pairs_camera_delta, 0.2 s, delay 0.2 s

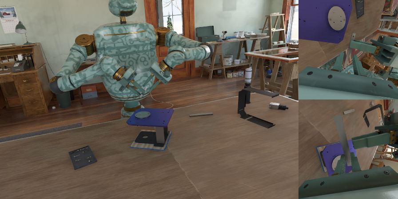R -40 -33 1031, 76 64 11, 63 -68 -37, 17. L -7 -63 1055, -63 68 37, -76 -64 -12, 28. Base. Camera 537, -9 -94 -34

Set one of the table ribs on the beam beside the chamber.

R: position x=+0 y=-1 z=+0 rotation rx=+0.1 ry=+0.0 rz=-0.1 grip=-17 | L: position x=-11 y=+12 z=+7
